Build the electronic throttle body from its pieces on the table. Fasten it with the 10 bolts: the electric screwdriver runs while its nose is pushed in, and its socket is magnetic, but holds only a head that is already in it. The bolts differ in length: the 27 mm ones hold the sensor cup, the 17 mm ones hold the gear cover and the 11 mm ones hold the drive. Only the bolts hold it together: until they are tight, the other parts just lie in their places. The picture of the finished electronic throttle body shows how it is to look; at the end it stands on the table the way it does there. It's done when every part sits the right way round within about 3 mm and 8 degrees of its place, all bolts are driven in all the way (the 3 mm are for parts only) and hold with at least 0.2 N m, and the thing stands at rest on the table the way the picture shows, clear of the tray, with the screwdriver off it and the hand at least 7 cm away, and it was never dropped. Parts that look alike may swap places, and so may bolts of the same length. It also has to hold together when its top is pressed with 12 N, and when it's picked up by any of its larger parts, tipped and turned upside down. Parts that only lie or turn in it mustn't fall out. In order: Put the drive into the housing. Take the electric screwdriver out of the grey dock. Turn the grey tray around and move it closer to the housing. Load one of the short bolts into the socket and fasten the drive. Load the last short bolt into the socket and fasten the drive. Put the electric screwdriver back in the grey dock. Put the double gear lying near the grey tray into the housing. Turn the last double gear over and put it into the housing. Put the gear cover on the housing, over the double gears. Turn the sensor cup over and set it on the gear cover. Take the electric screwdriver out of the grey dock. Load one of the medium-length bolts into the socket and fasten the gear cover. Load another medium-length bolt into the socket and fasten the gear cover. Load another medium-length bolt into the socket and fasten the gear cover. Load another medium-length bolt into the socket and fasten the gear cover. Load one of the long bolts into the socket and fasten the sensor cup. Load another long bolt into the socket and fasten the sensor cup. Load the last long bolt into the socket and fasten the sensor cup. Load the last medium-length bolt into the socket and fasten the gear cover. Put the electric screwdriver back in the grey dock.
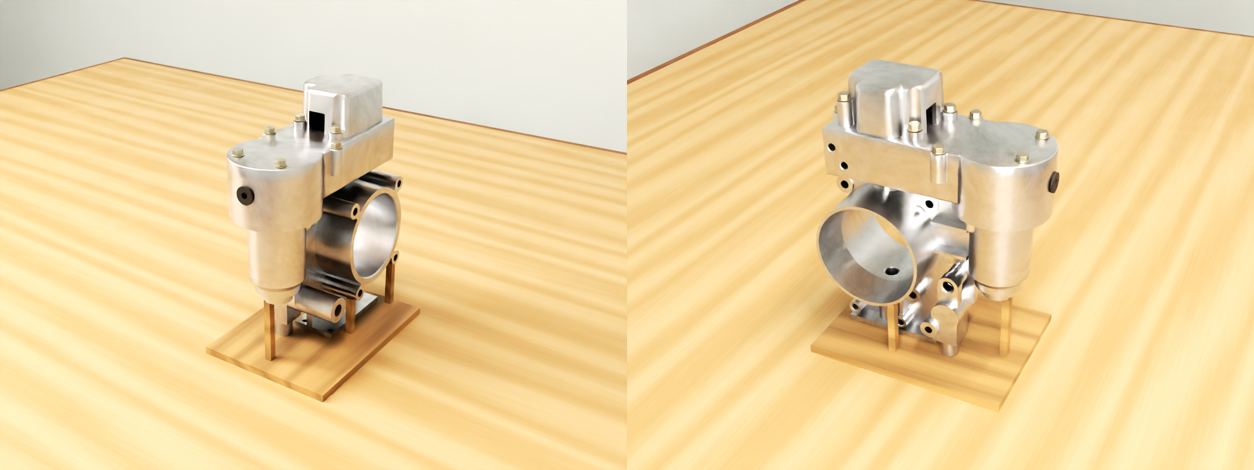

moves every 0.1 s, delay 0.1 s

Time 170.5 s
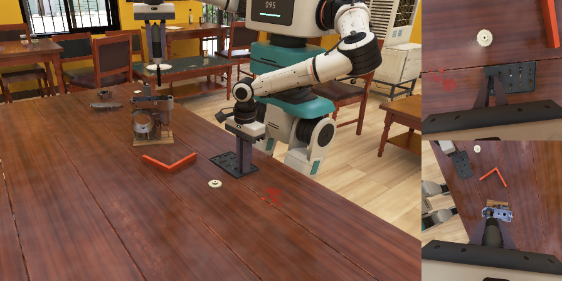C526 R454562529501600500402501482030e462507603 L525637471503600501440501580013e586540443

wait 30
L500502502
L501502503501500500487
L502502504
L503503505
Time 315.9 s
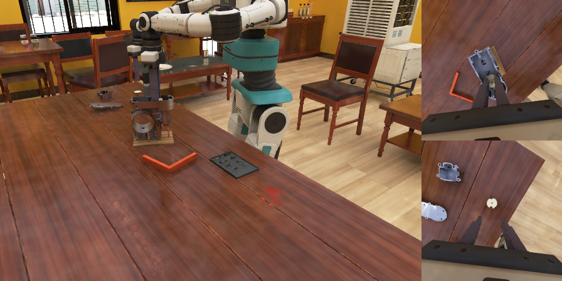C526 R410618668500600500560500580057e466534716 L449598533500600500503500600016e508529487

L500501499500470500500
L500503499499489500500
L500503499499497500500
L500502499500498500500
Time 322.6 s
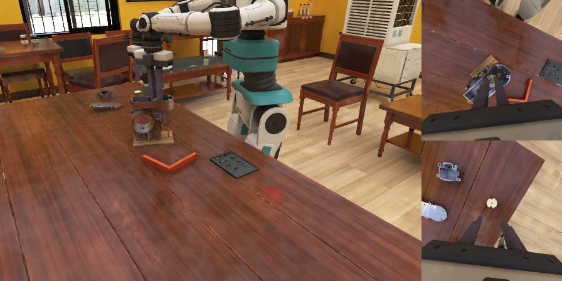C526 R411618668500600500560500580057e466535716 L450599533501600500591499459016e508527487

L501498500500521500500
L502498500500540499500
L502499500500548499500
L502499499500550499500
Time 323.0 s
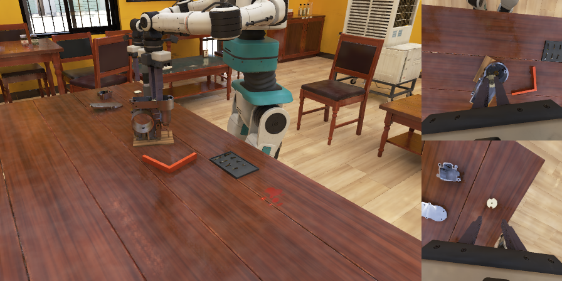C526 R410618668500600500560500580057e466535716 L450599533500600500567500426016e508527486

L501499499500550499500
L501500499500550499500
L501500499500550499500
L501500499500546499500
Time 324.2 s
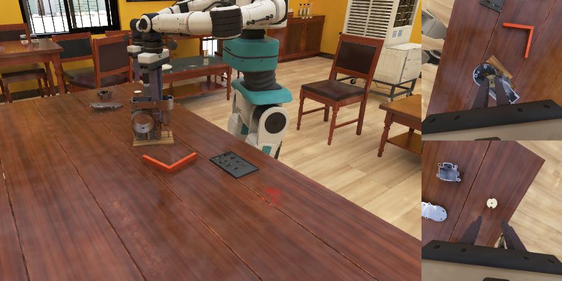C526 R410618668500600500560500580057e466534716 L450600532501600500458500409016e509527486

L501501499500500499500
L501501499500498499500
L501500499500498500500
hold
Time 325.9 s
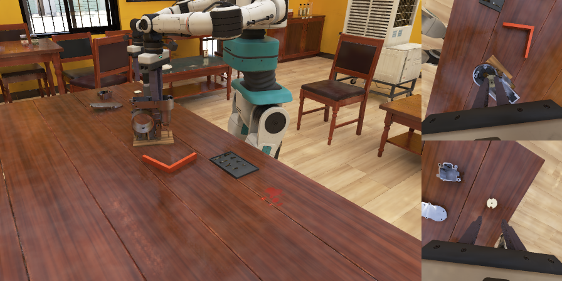C526 R410618668500600500560500580057e466534716 L450600532500600500459500409016e509527486

hold
hold
hold
hold
hold
hold
hold
hold
hold
hold
hold
hold
hold
hold
L501501499
L501500499
L501499499
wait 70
L501500499500500500514
L501500499500500500505
hold
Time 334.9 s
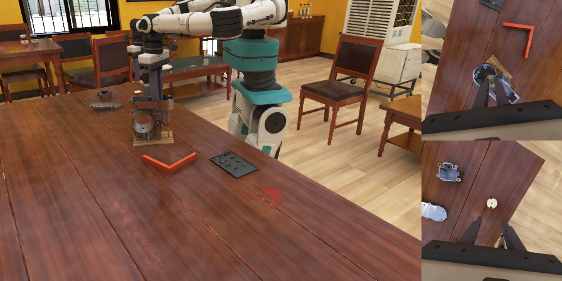C526 R410618668500600500560500580057e466534716 L450600532500600500459500409016e509527486

hold
hold
L500500498499500500494
hold
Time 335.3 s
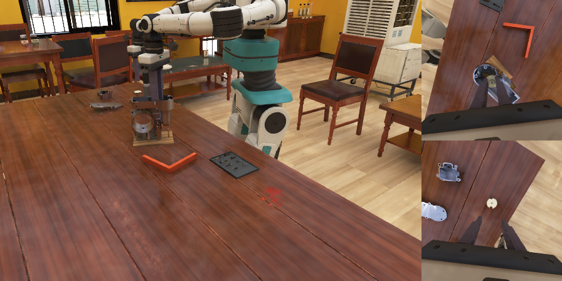C526 R410618668500600500560500580057e466534716 L450600532500600500459500409021e509527486

hold
R500501500 L501499500
R500506499 L500496500
R499513498 L500490500
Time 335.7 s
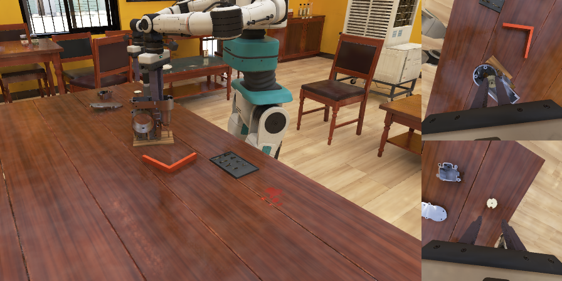C526 R410619668500600500560500580057e466534716 L451600532500600500459500409020e509527486

R499522497 L502481500500500500504
R499526497 L506475502
R500522497 L513476510
R500514498500499501500 L519480517
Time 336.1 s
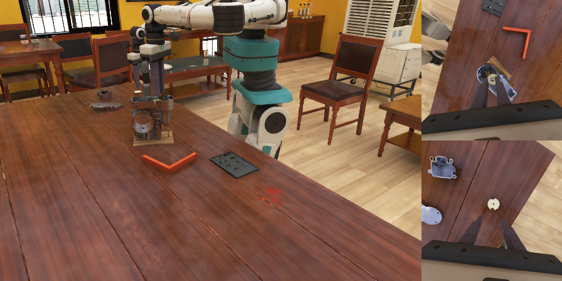C526 R410628667500600500560500580057e465538714 L452591533500600500459500409022e510524485

R500507499 L525487521501500499497
L527493521
L521497516
L511498509
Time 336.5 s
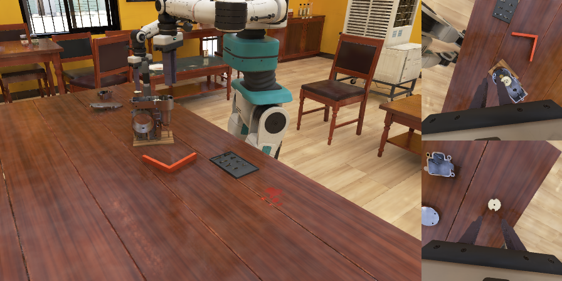C526 R410631666500600500559500581057e465540713 L463586541500600500459500409024e512522484

L504500504
hold
hold
L500500500
hold
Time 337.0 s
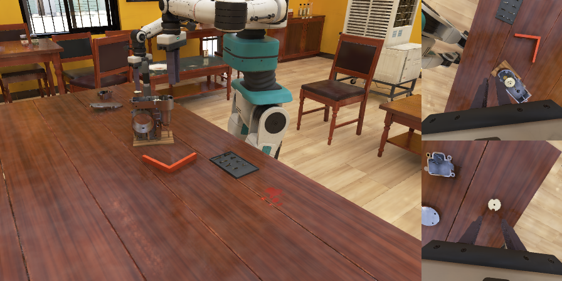C526 R410631666500600500559500581057e465540713 L465586543501600500459501409021e512522484

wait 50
R500500501500501500500
R496502503500502500500
R492505506500504500500
R486509510500507500500
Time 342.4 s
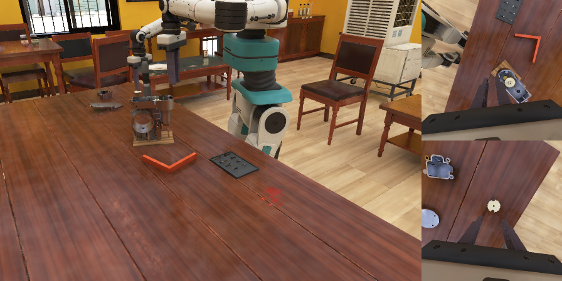C526 R409632667500600500561500579057e465540713 L465586543501600500459501409021e512522484

R482512513500509500500
R484511512500508500500
R488509509500506500500
R493508505
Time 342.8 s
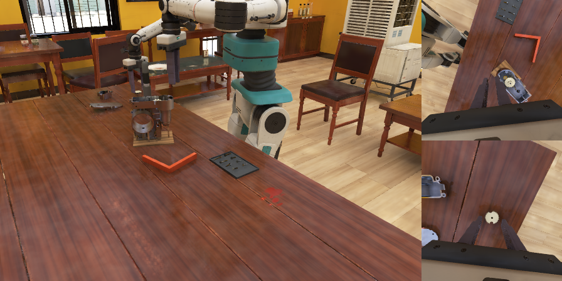C526 R402636672500600500570500572057e463542709 L465586543501600500459501409021e512522484

R498507501501501500500
R500504500
R500502500
hold
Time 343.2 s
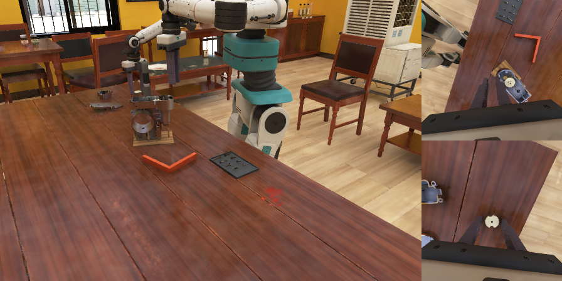C526 R401639673500600500571499570057e462544707 L465586543501600500459501409021e512522484

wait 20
R500500500500500500460
R500500500500500500460
R500500500500500500460
hold
hold
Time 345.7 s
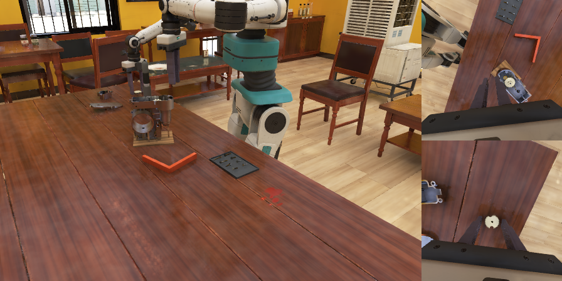C526 R401639673500600500571500570053e462544707 L465586543501600500459501409021e512522484

R500500500500500500460
R500500500500500500490
R500500500500500500490
R500500500500500500490
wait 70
L500500500500500500504
R501497500 L500499502503498501500
R501492500 L500499506506494501500
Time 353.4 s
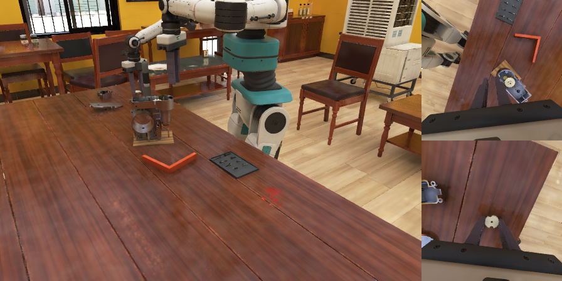C526 R401639673500600500571500570040e462544707 L465586543501600501459501409021e512522484

R503482497498498500500 L500499511511489502500
R506472493496495499500 L499499516518485502504
R508465487493491499500 L499498519522482502500e528508487
R511462482491488498500 L498497521524480501503
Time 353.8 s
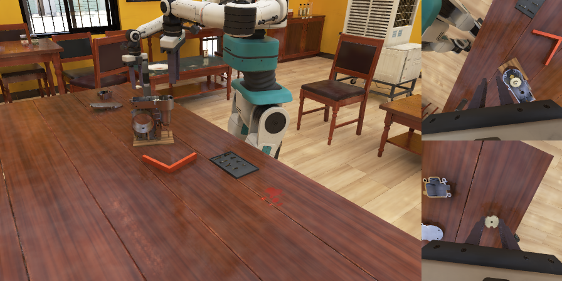C526 R403629671500600496567503574040e464540711 L465586549497598522477520405027e518524481

R514460478489486498500 L498497522526479499500
R517459475488484499500 L498498521527480497503
R518457475487484499500 L499497521528482495500
R518456475487485499500 L500496521528483494503
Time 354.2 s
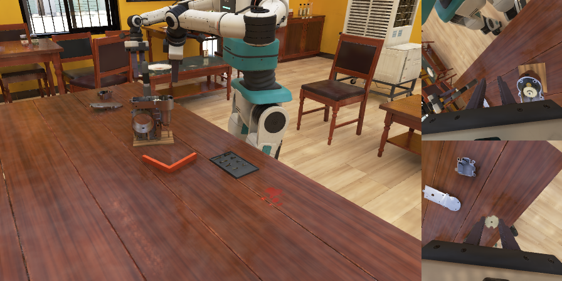C526 R409611661504598480549516586040e467535717 L464584558488582555507556418033e531529476

R517457477487485500500 L499495519528484492500
R516457479487485501500 L499495518528485490503
R515458479486485502500 L499494518528487489500
R515460477486485503500 L500494518529489489500
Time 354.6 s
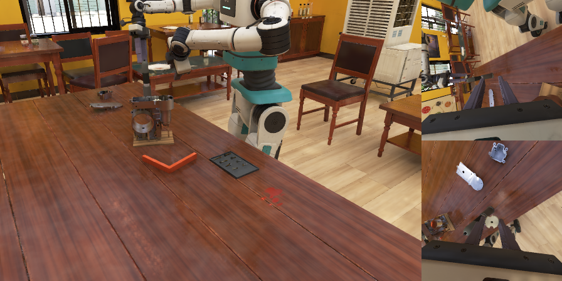C526 R417591650508592463528534590040e470531721 L464582567481555581534581453039e540535474

R518463473484483504500 L500494517529491488500
R523468468482482506500 L501493517529493487500e502523504
R527477465479481508500e509505509 L501493517528495487500
R530486462477480510500 L500494515525496488500
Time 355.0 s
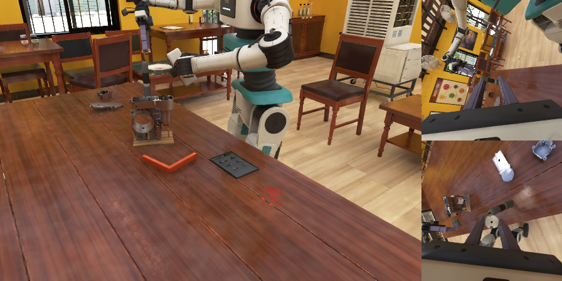C526 R426576637513582444500557582040e473530724 L464580574477521595554584495039e544544475

R530492461475481512500 L499495510518497491500
R531499462475482513500 L499497506512499495500
R529501463475483515500 L500498503506500498500
R528500463474485516500
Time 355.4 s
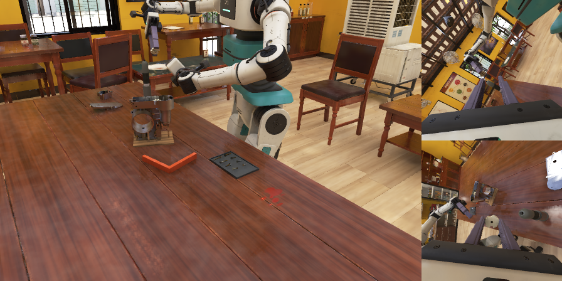C526 R439573620519560422466578552040e477534727 L464578578475500597564575517039e543553478

R527500463474487517500 L500500500
R526501463474489518500
R526501463474491519500
R527502465474493519500
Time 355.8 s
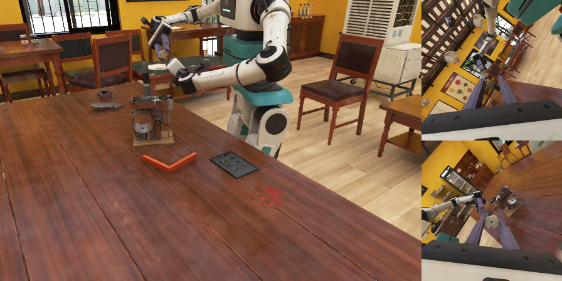C526 R451573603523532408437577511040e480544726 L464578578475500597564575517039e543554479

R525506469475495519500
R522510473478497517500
R516510479484498513500
R510508487490499509500
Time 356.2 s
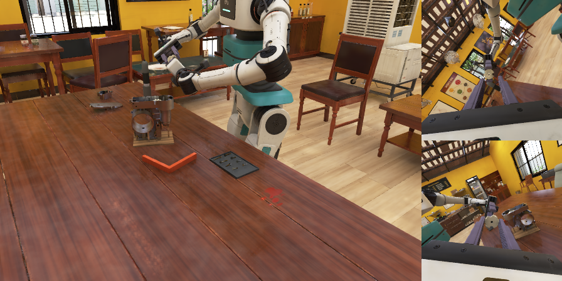C526 R461576590524505403419556483040e484562720 L464578578475500597564575517039e543554479

R505505494495500504500
R502502498498500501500
hold
hold
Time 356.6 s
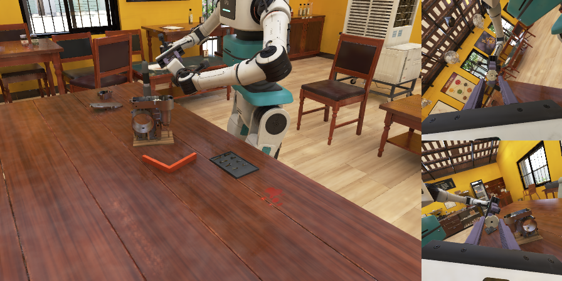C526 R463578587524499403416550479040e486569716 L464578578475500597564575517039e543553479

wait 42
L500500500500500500491
L500500504
L499500508499500501482e499506504
L498499512
L498498515499501501500e497511506
